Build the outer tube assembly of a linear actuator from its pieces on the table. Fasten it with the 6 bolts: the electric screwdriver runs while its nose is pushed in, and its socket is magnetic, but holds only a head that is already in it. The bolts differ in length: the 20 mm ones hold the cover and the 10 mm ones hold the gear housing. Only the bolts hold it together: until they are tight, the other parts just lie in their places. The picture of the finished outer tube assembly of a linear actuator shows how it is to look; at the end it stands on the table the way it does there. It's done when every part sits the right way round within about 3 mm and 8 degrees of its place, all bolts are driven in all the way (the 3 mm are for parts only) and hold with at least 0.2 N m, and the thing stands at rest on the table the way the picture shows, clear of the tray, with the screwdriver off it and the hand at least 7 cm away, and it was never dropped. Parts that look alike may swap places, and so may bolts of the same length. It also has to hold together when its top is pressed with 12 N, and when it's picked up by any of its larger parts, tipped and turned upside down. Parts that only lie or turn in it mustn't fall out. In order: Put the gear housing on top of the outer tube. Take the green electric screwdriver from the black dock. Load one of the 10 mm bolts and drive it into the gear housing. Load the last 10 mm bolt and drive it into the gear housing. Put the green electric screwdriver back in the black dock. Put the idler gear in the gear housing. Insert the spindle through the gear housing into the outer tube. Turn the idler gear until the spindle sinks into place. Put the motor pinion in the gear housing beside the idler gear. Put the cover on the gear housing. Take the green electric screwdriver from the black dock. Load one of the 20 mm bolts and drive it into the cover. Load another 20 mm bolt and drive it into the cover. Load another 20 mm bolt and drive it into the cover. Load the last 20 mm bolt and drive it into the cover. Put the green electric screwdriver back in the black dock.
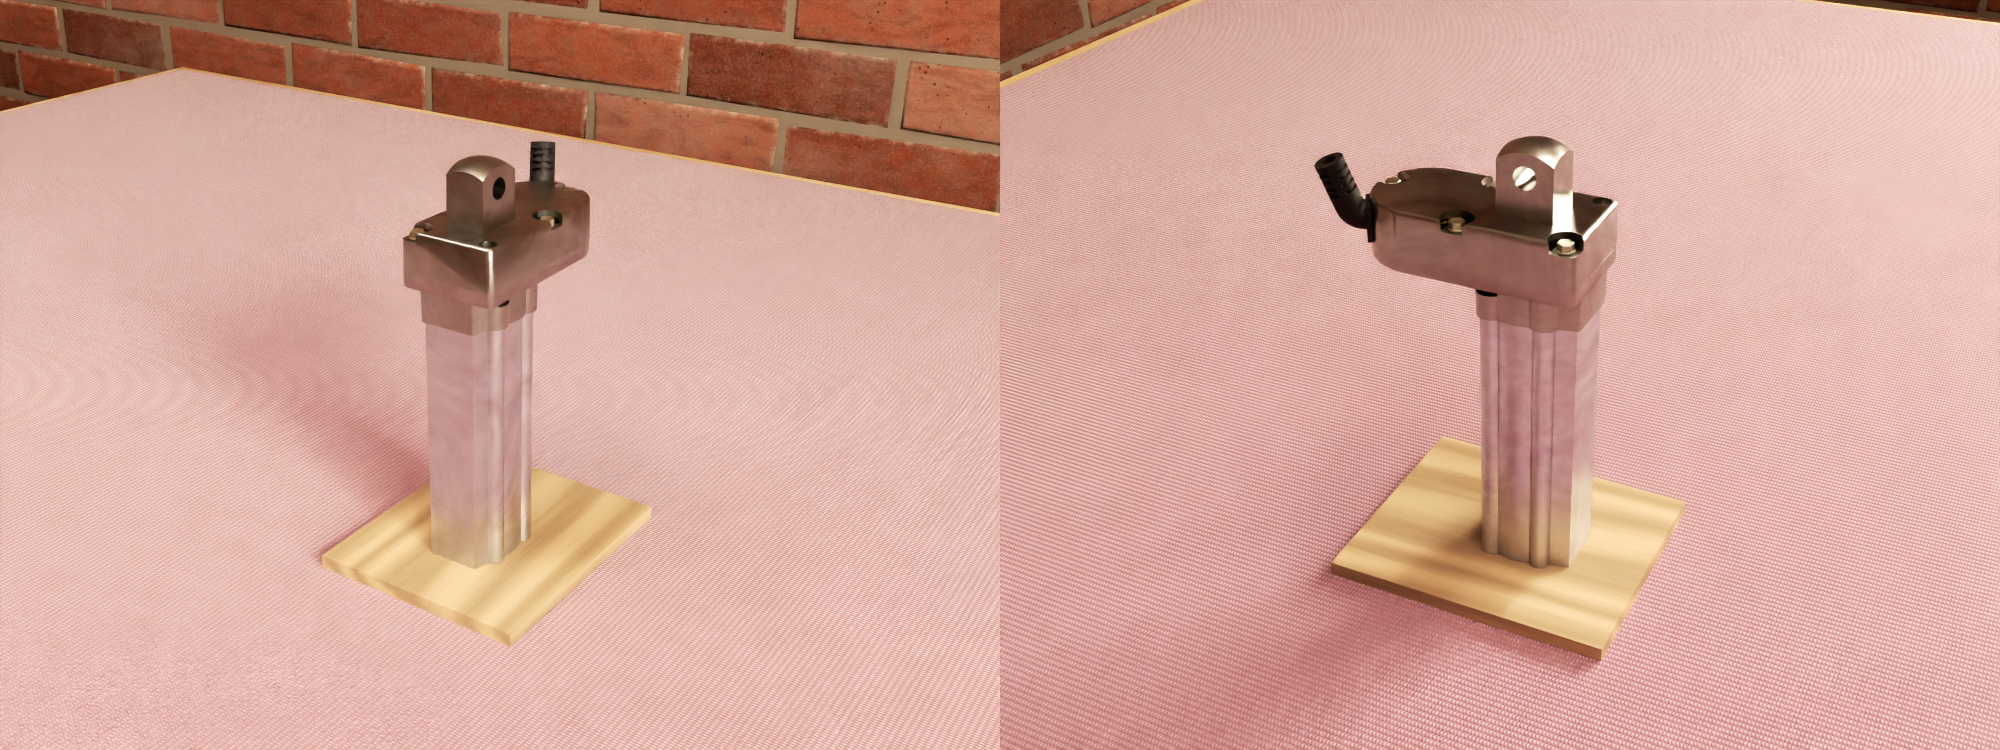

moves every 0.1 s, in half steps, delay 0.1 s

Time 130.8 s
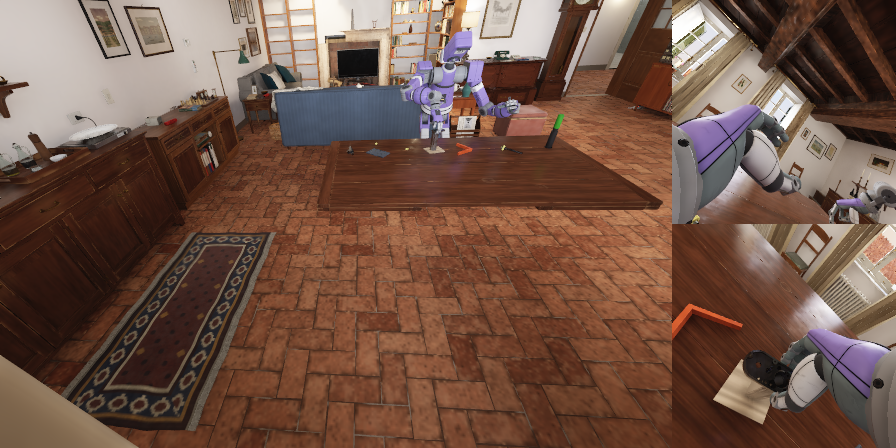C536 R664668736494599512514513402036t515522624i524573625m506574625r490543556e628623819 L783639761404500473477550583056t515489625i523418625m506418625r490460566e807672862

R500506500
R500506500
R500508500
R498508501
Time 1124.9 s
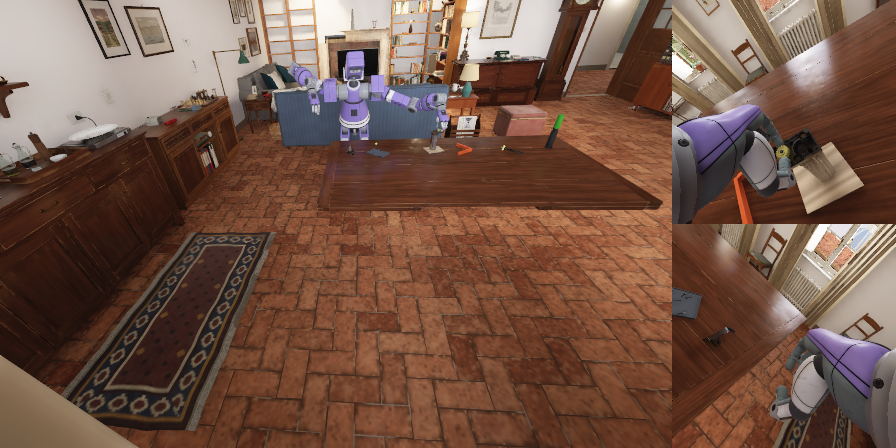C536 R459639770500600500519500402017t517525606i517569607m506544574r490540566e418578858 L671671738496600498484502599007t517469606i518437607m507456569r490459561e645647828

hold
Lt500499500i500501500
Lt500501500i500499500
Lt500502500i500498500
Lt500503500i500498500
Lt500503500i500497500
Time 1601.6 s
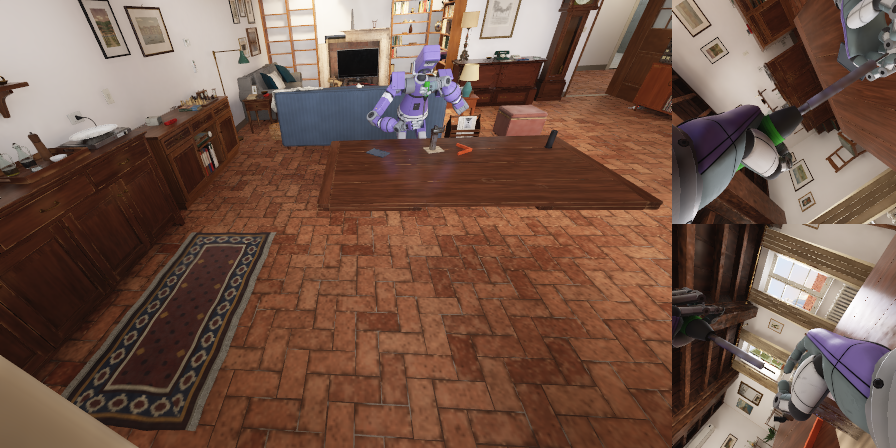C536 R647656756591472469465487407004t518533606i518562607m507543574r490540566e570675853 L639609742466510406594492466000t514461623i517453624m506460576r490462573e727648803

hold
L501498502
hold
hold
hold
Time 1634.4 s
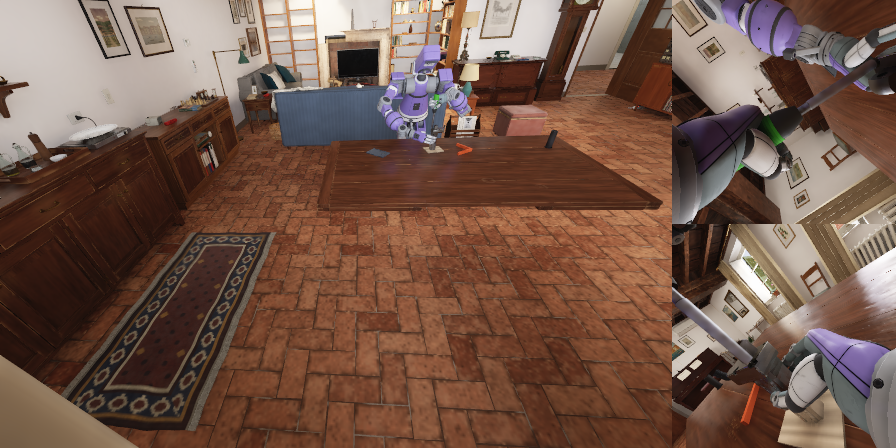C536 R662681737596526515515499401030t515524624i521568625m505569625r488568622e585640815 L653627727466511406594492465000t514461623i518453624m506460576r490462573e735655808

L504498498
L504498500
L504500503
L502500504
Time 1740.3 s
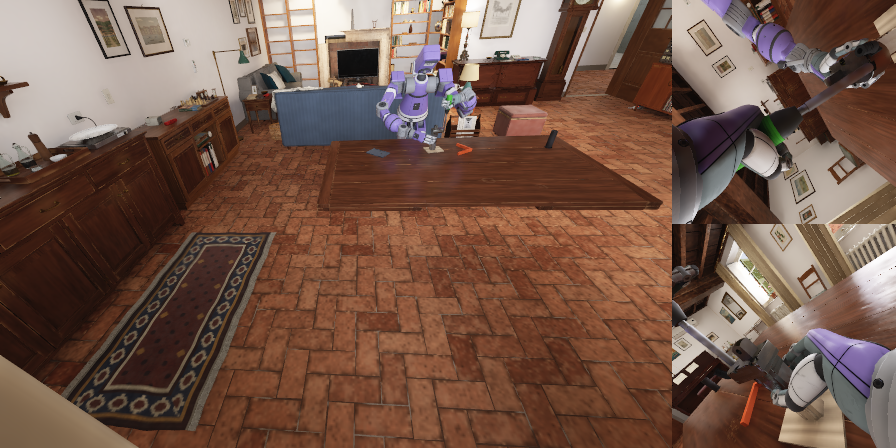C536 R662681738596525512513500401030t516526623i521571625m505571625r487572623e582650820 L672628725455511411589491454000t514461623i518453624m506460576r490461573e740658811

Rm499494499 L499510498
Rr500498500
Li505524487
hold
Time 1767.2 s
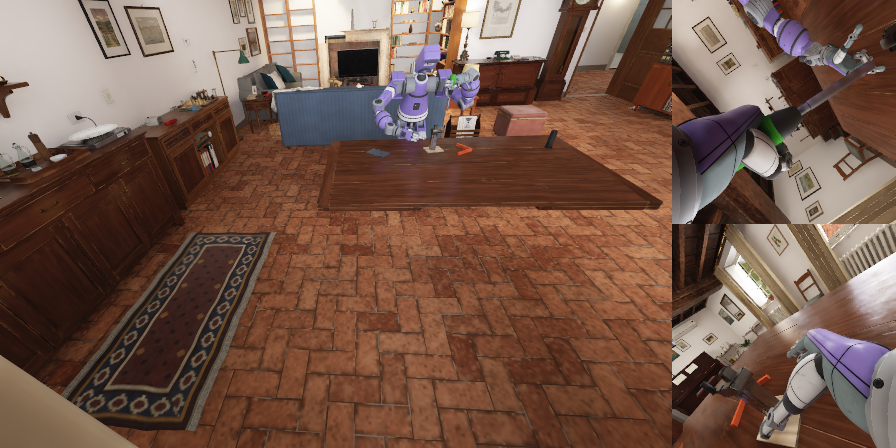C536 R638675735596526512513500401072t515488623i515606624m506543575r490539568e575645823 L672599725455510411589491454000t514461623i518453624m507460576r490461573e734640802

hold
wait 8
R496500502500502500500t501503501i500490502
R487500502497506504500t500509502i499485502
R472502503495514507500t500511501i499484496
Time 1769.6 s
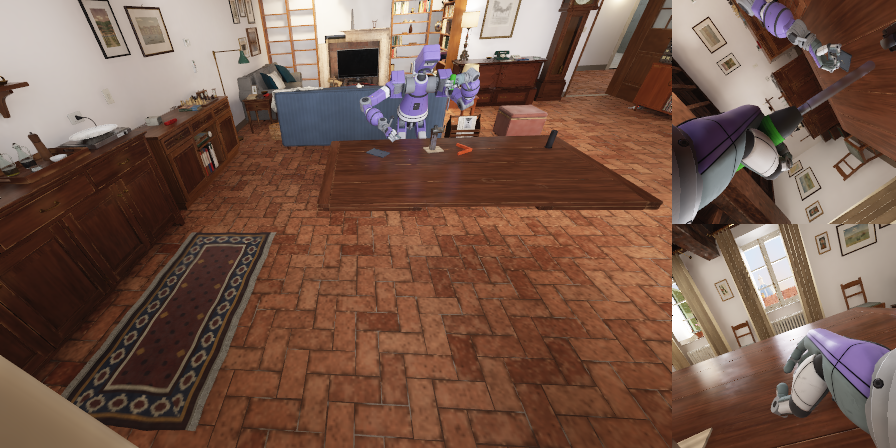C536 R602682737568552449454476414008t517529607i518563608m506543574r490540566e553646849 L672599725455510411589491454000t514461623i518453624m507460576r490461573e734640802

R458502501522524518500t501510495i503486493m500500497r500500497
R462504501526522516500t502515492i504483490m500500497r500500497
R467504501528520515500t500497502i499506503m500500499r500500499
R467504501530520516500t499495503m500500502r500500503
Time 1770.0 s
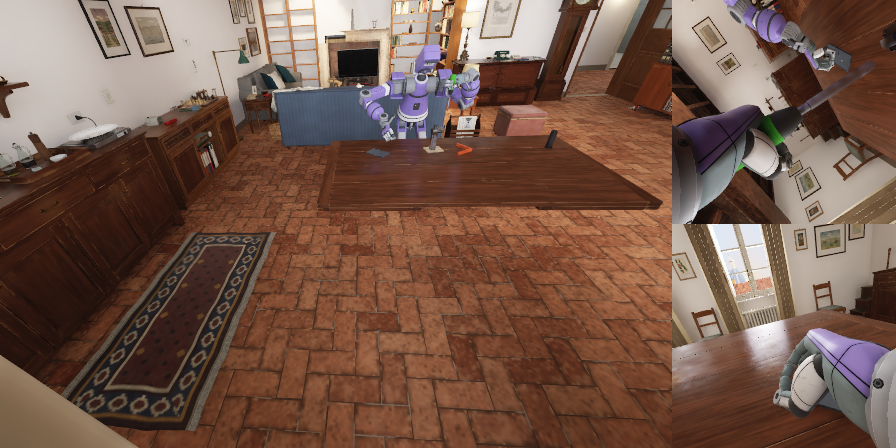C536 R594683737554566447443482420000t518537602i520550602m506543572r490540563e551632846 L672599725455510411589491454000t514461623i518453624m507460576r490461573e734640802

R465504502531520518500r500500503
R467504501530520516500t499499501i499504501m500500502
R469504500528520515500t500500501
R468504498529520517500
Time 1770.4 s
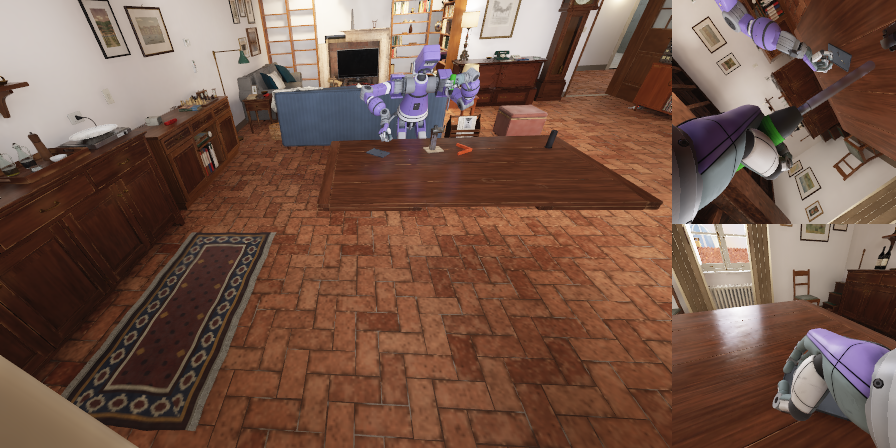C536 R584684737536583458431492428005t517533606i518562608m506543574r490540566e553623841 L672599725455510411589491454000t514461623i518453624m507460576r490461573e734640802

R466504499529520517500
R468504498528520515500
R468504498528520515500
R467504496529522517500
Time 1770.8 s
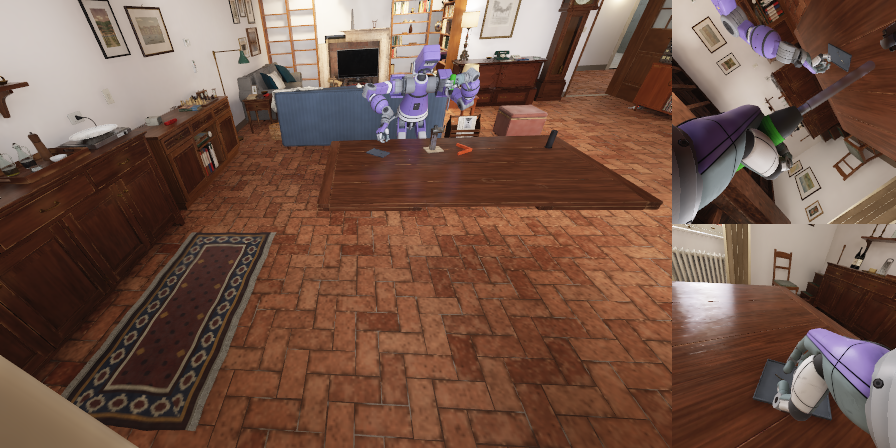C536 R577686738520594472422498437005t518533607i518562608m506543574r490540566e558618834 L672599725455510411589491455000t514461623i518453624m507460576r490461573e734640802

R467506496529522517500
R467512496529520517500
R471528492525518514500e552508452
R481540489519514511500
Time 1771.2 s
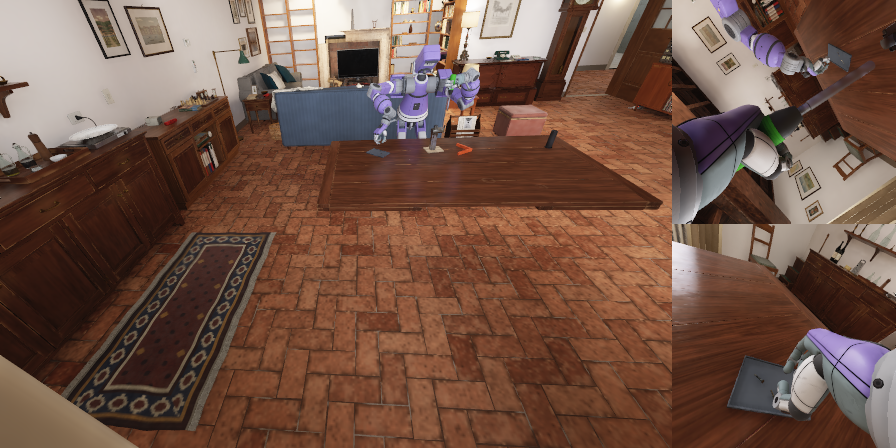C536 R569688737505599490414500450005t518533607i518562608m506543574r490540566e566617826 L672599725455511411589491455000t514461623i518453624m507460576r490461573e734640802

R495544489510508506500
R502538490
R502520495
hold
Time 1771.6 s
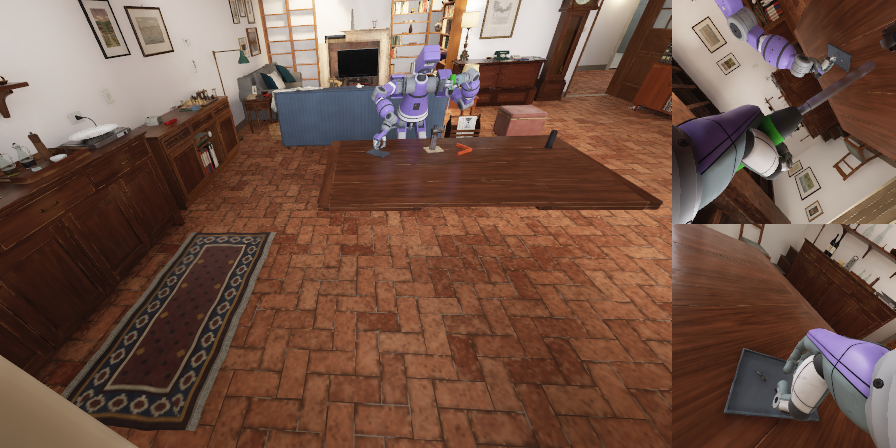C536 R568697735501600497411500454005t518533607i518562608m506543574r490540566e575622819 L672599725455511411589491455000t514461623i518453624m507460576r490461573e734640802

hold
hold
R500500500
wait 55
R502504495
R506512486500502500500
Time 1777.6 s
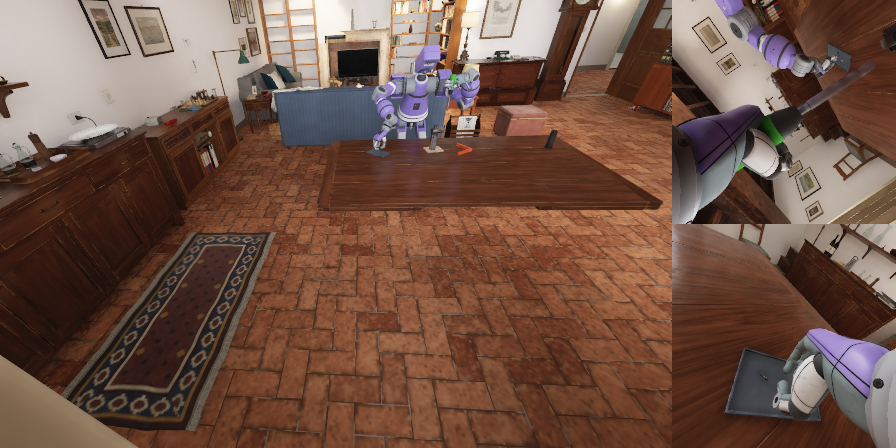C536 R568697735501600496411499454005t518533607i518562608m506543574r490540566e575623819 L672599725455510411589491454000t514461623i518453624m507460576r490461573e734640802

R512522479502504499500
R514528475
R511526481500502500500
R505522491
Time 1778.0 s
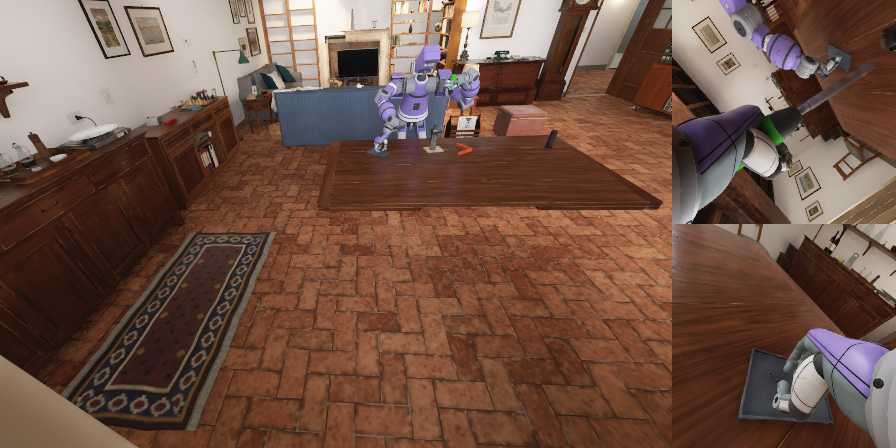C536 R570701731502600497410500456005t518533607i518562608m506543574r490540566e581627815 L672599725455511411589491455000t514461623i518453624m507460576r490461573e734640802

R499512498
R499504498
hold
hold
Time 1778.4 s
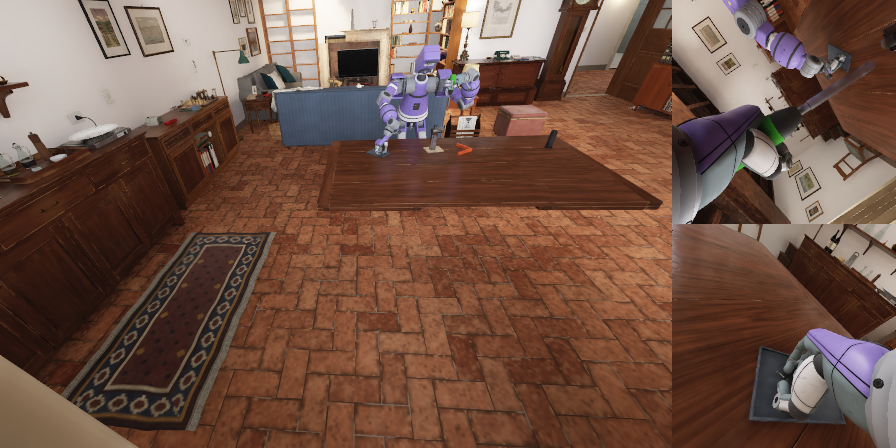C536 R570704730501600497410500456005t518533607i518562608m506543574r490540566e584630814 L672599725455510411589491454000t514461623i518453624m507460576r490461573e734640802

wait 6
R500502500
R500504500
R501504502
R501506502
Rt500499500
Ri500500501
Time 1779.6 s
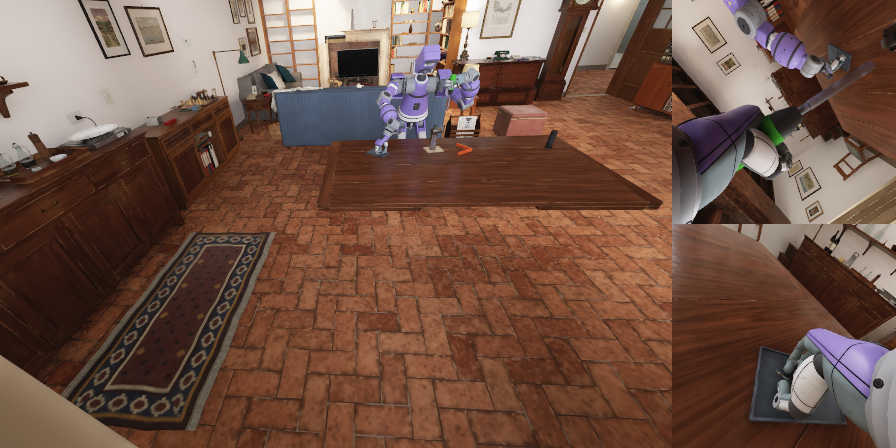C536 R570705730501600497410500456005t518533606i518562607m506543574r490540566e584630814 L672599725455510411589491454000t514461623i518453624m507460576r490461573e734640802

R500504500
Rt500503501i500498501
Rt500501500i500499500
Rt500504499i500497499m500500498r500500498
R501506502t501504498i501496498m500500497r500500497
Rm500500497
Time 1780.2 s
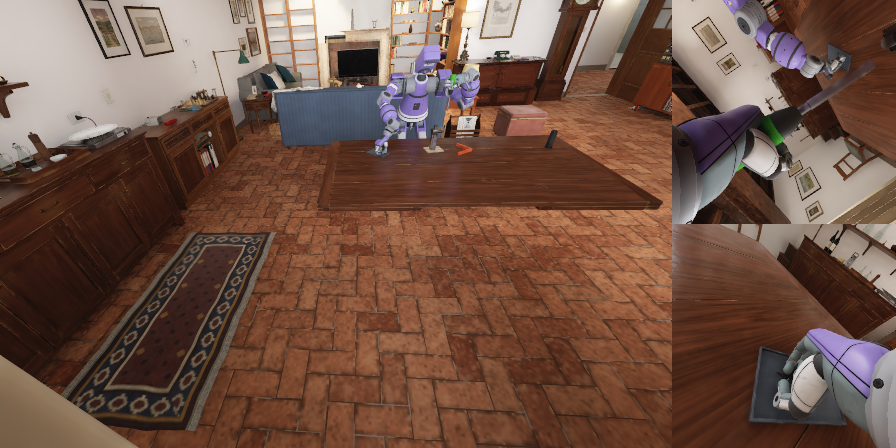C536 R570705730501600497410500456002t518534606i518560607m506543573r490540566e585630814 L672599725455510411589491454000t514461623i518453624m507460576r490461573e734640802

Rt500502499m500500497r500500497
Rm500500497r500500497
Rt500501500m500500497
Ri500499501m500500497r500500497
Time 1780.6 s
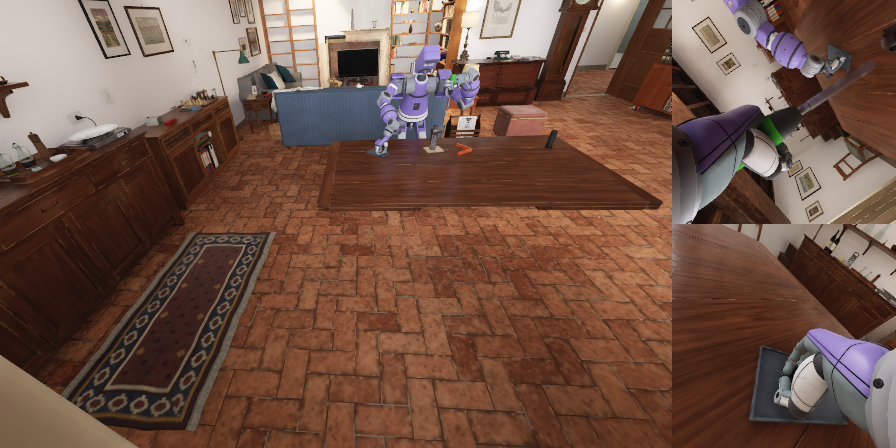C536 R570705730501600497410500456000t518538604i519557605m506543569r490540562e584631814 L672599725455510411589491454000t514461623i518453624m507460576r490461573e734640802

R500504500t500501500m500500497
Rt500501500i500499501m500500497r500501497
Rt500502500i500499501m500501498
Rm500501498
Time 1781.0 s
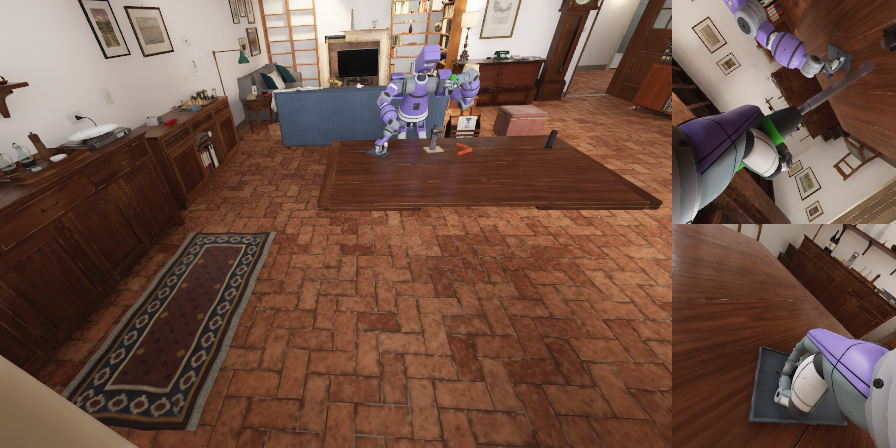C536 R570705730501600497410500456000t518539604i519556605m507543565r490540559e585631814 L672599725455510411589491454000t514461623i518453624m507460576r490461573e734640802

Ri500499501m500501499r500501499
Rt500501500i500498501
Rr500502499
R503504501i500498500
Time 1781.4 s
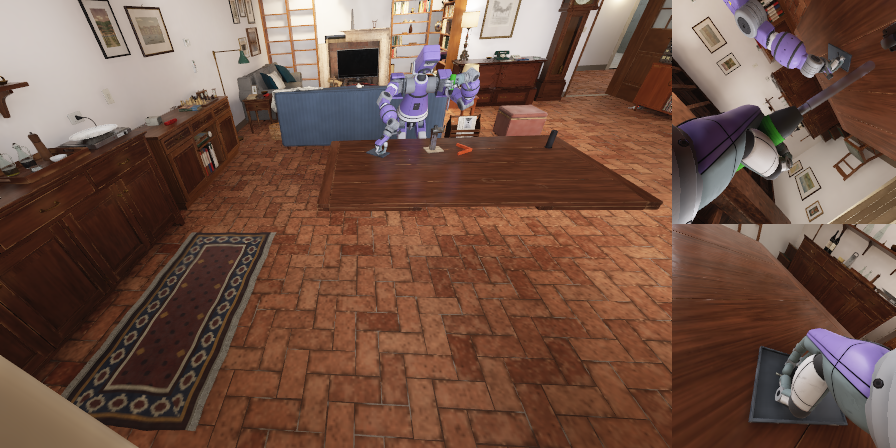C536 R570705730501600497410500456000t518540605i519555606m507544564r490542557e585631814 L672599725455510411589491454000t514461623i518453624m507460576r490461573e734640802

Rt500502500
hold
hold
Rt500502499i500498500
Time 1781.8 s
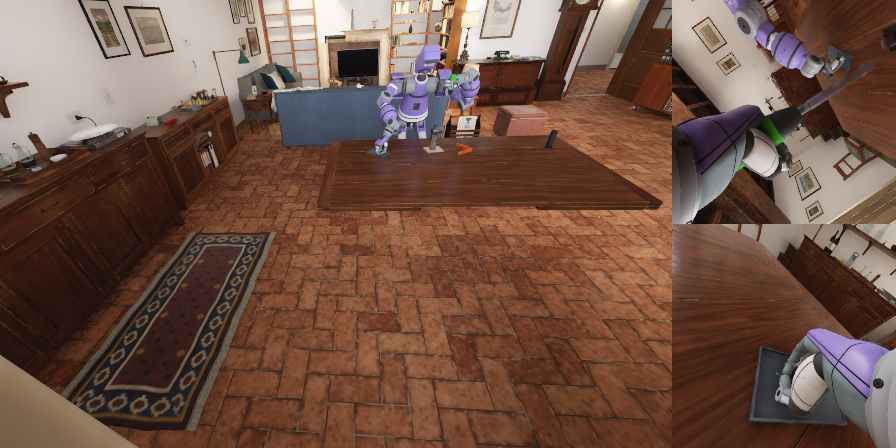C536 R570705730501600497410500456000t518540605i519554606m507544564r490543556e585631814 L672599725455510411589491454000t514461623i518453624m507460576r490461573e734640802

Re494602528
hold
hold
hold
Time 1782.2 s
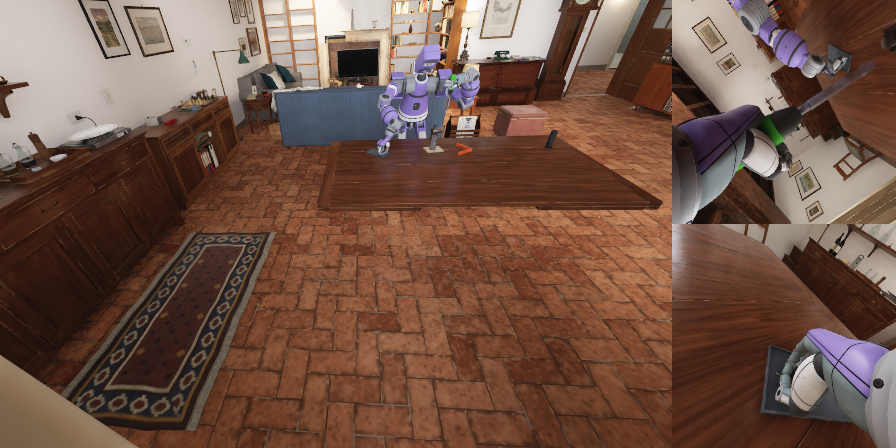C536 R574705729502600497412500453000t518541605i519554606m507544564r490543556e584638815 L672598725455510411589491454000t514461623i518453624m507460576r490461573e734640802

hold
R498502501
hold
Ri500498499
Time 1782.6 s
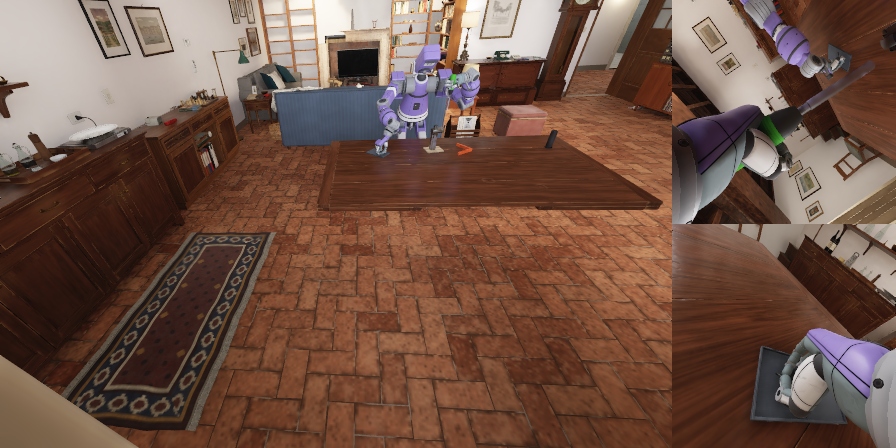C536 R570705730501600497410500456000t518541605i519554606m507544564r490543556e584643817 L672599725455510411589491454000t514461623i518453624m507460576r490461573e734640802

hold
hold
R498500501
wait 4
Re506522504
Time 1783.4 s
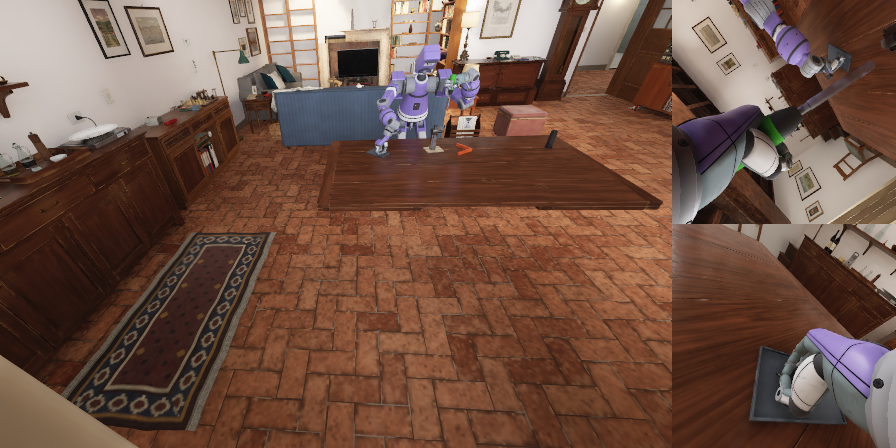C536 R570705730501600497410500456000t518541605i519554606m507544564r490543556e583643817 L672599725455510411589491454000t514461623i518453624m507460576r490461573e734640802

Rt500502500
hold
hold
Ri500497499
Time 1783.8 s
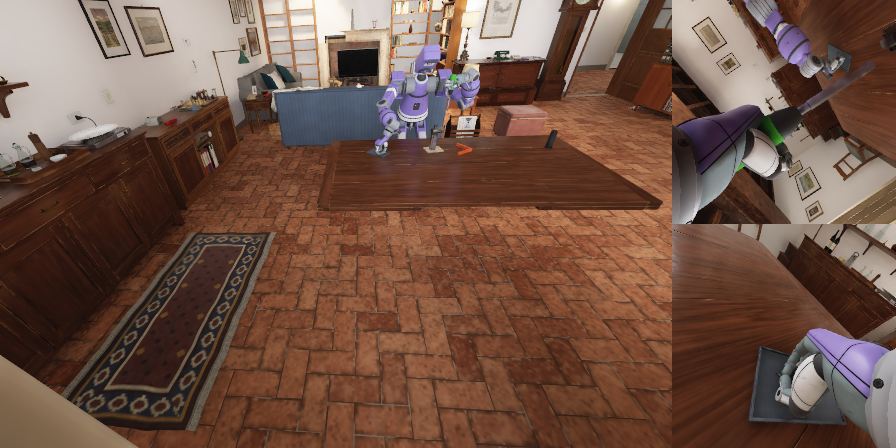C536 R570705730501600497410500456000t518541605i519554607m507544564r490543556e584646818 L672599725455510411589491454000t514461623i518453624m507460576r490461573e734640802

hold
hold
Rt500503499i501497498
hold
